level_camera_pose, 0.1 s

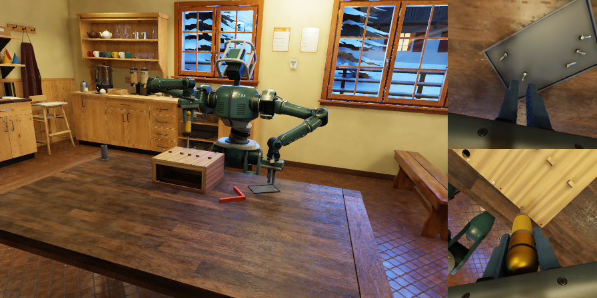R -192 292 1630, 0 100 0, -82 0 -58, 31. L 281 570 1445, 0 100 0, -90 0 44, 12. Base. Camera 1369, 1 27 96, 100 -5 0
R452573657500600500418500442031 L570643611500600500410500544012 B500500500

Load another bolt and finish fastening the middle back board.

R452573657500600500418500442000
